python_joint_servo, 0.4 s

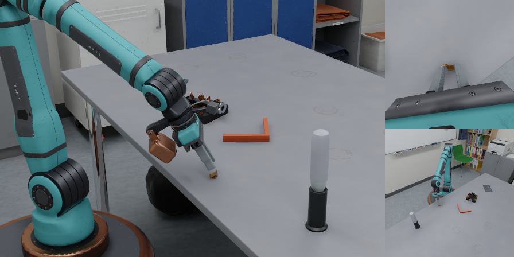R joints 91 -16 134 22 39 136, 108 -478 46, 23 -41 -88, -88 -48 -1, 26. Base. Camera -1161 -1178 764, 79 47 -40, 49 -87 -3
arm.servo_j([1.582, -0.277, 2.345, 0.385, 0.680, 2.370])
arm.gripper.move(0.026)
base.move(0.000, 0.000, 0.000)

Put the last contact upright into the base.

arm.servo_j([1.579, -0.253, 2.380, 0.407, 0.622, 2.348])
